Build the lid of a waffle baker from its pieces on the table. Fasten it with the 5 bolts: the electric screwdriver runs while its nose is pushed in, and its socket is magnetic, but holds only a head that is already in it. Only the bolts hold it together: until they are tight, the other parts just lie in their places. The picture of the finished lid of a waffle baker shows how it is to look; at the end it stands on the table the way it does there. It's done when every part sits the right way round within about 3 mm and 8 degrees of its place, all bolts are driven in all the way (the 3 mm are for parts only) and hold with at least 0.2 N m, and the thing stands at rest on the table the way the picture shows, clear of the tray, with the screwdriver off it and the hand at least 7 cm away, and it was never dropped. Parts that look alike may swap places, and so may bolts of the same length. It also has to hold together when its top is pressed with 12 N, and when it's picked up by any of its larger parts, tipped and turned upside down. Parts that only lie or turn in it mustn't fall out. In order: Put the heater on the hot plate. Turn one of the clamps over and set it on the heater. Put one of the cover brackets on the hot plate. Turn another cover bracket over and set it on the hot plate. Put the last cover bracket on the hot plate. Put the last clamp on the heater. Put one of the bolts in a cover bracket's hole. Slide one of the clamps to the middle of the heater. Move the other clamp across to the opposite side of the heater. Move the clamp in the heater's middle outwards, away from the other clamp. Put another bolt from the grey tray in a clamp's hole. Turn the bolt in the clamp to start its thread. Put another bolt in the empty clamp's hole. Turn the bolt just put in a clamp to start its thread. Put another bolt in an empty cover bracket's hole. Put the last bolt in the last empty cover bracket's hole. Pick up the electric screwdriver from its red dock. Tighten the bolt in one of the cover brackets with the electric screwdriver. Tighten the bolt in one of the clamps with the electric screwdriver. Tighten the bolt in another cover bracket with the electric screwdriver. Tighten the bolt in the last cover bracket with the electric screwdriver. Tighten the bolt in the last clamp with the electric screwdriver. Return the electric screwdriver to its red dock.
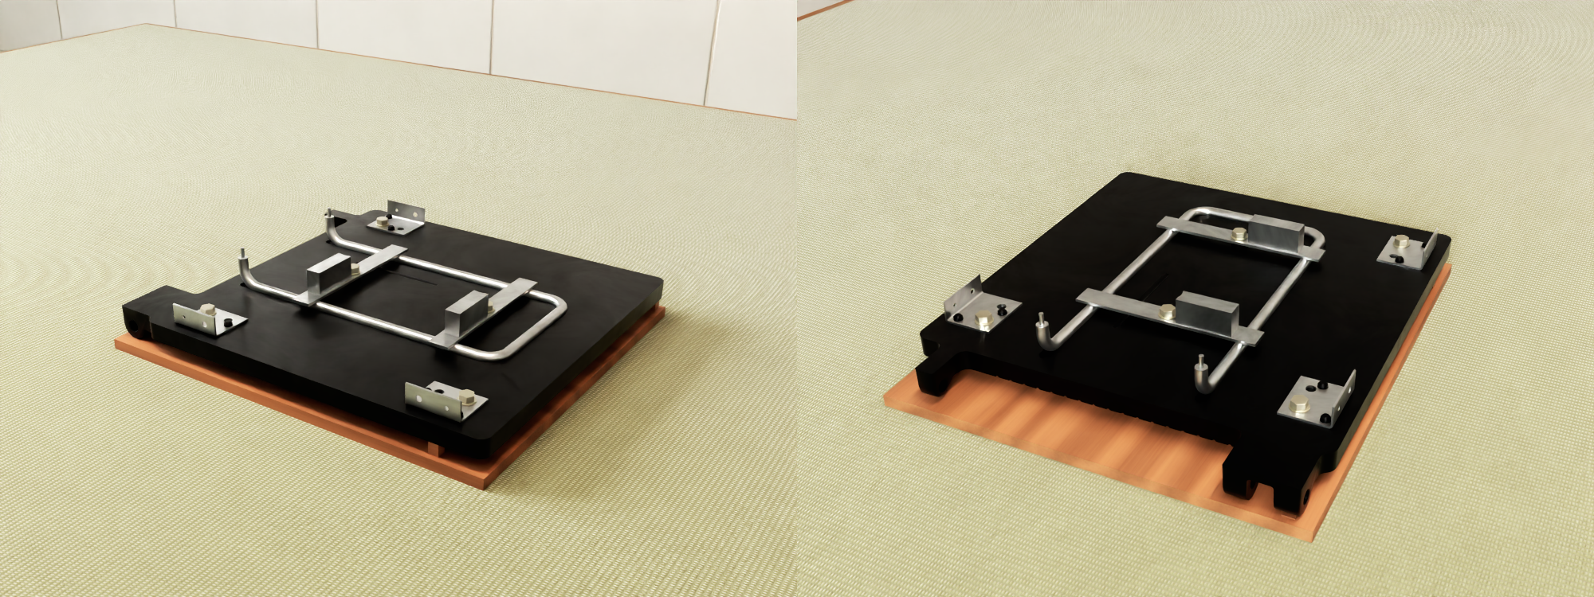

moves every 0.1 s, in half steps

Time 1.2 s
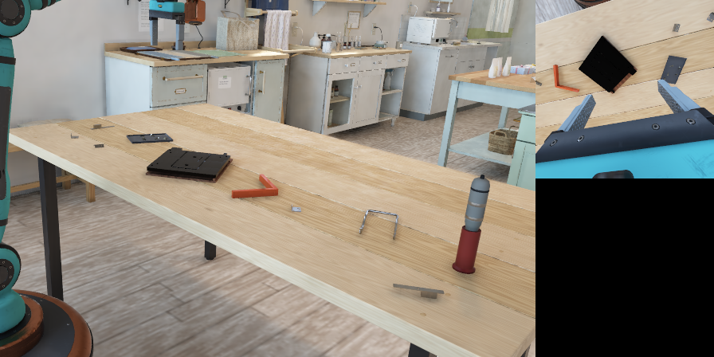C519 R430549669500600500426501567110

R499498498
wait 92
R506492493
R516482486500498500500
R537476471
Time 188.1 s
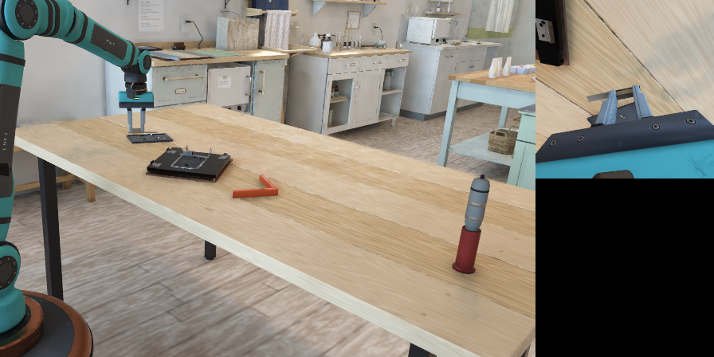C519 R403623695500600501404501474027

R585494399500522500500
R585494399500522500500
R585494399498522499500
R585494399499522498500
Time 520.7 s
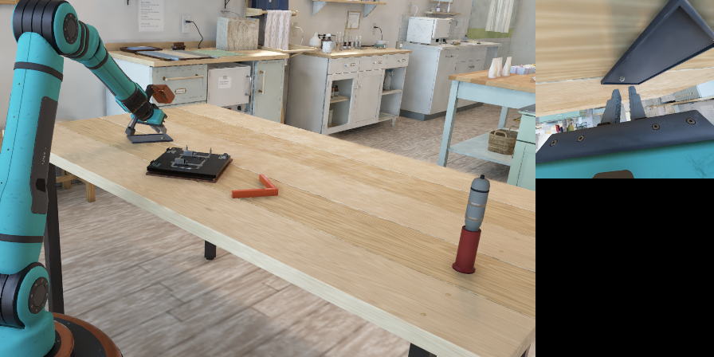C519 R416631732531564570408501540015

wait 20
R501498498
R501508498
R501520498
R501526498
R501522496
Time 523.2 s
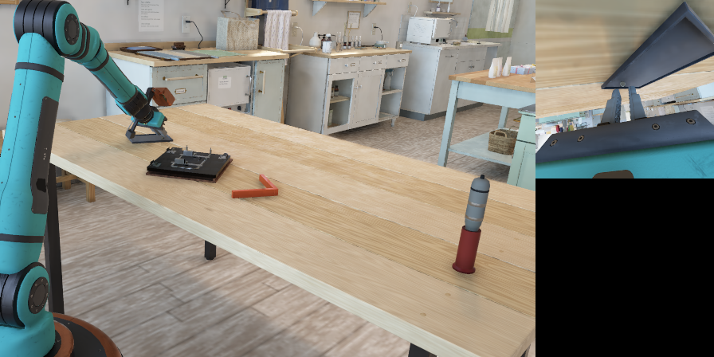C519 R416634732531564570408501540015

R499514496
hold
hold
hold
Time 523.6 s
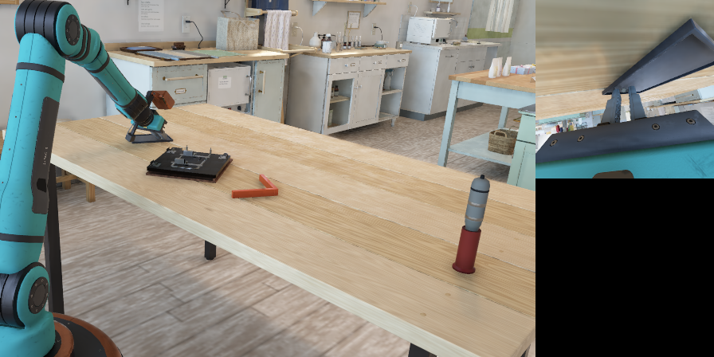C519 R416636732531564570408501540015

hold
R501496498500500500485
hold
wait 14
R501490496
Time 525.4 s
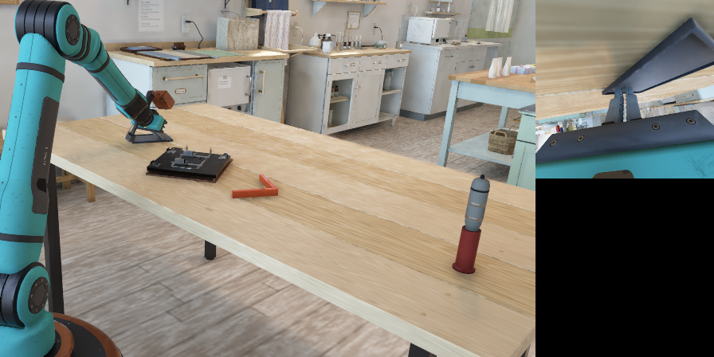C519 R416636732531564570408501540007

R501480496499498502500
R505470491495496503500
R510466488488494505500
R512466487484492506500
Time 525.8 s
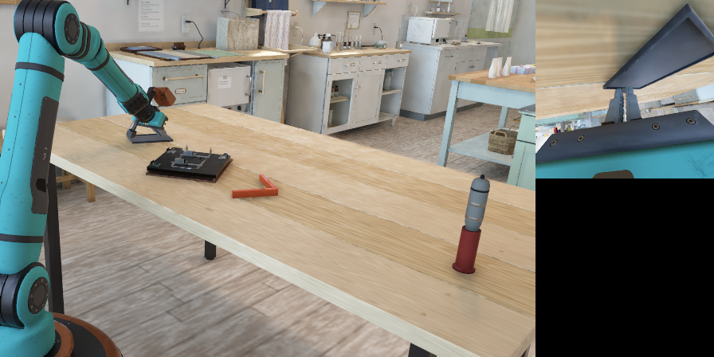C519 R417632731529566569408501538007

R512466487481490507500
R513470483481486507500
R522474475479480507500
R531478465475472507500
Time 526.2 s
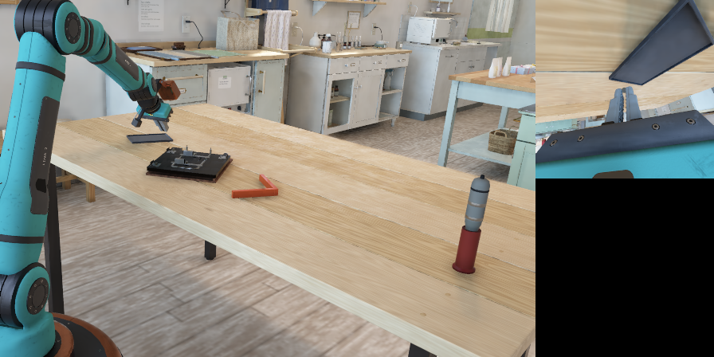C519 R420627728521575563405501531007

R539480459473466507500
R546484449469456506500
R555486439465448505500
R563488431462442502500
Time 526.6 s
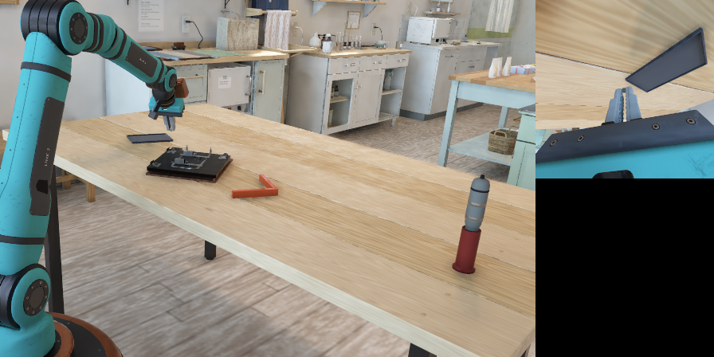C519 R427625720504586551400501506007

R568490430461440497500
R570492428462438493500
R570492428461438491500
R571490426462440487500
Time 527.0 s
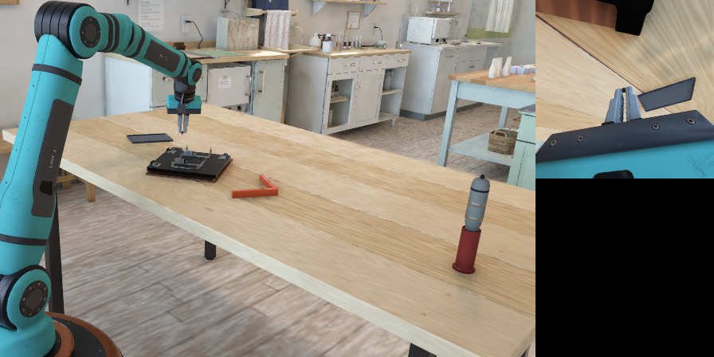C519 R437624709492594532403501474006

R571492426463440483500
R569494426466440480500
R571492425467440476500
R571490425470440473500
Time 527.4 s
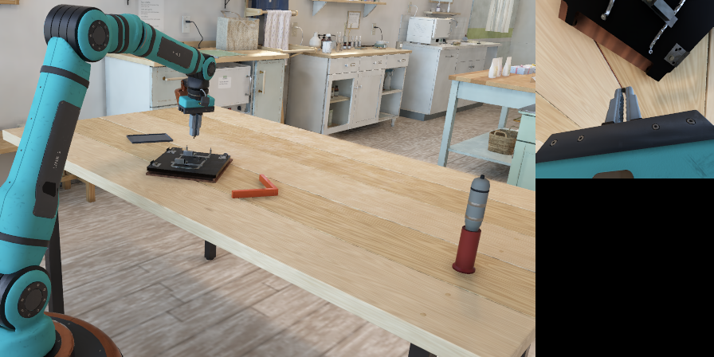C519 R451623695495600507422500437006

R573488427471438469500
R573488427474438468500
R572488429479440465500
R568492428481442464500
